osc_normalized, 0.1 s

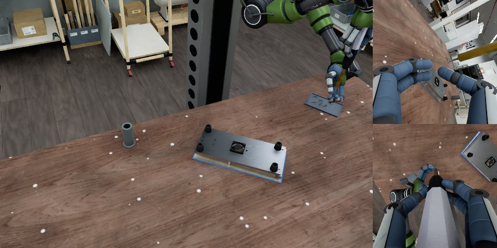R 628 -57 1147, 0 -2 -100, -22 -97 2, 19, tips 0 -16 145, 12 20 146, -12 18 146. L 623 -68 963, 48 -86 -21, -38 -41 83, 9, tips 0 13 129, 12 -12 131, -12 -12 131. Base. Camera 1071 -1044 1683, -59 44 -68, 59 81 2

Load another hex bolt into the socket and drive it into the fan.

[-0.031, -0.089, -0.026, 0.000, 0.000, -0.062, 0.94, 0.000, 0.000, 0.000, 0.000, 0.000, 0.000, 0.000, 0.000, 0.000, -0.023, 0.049, 0.002, 0.022, -0.016, -0.014, 0.87, 0.000, 0.000, 0.000, 0.000, 0.000, 0.000, 0.000, 0.000, 0.000, 0.000, 0.000, 0.000]
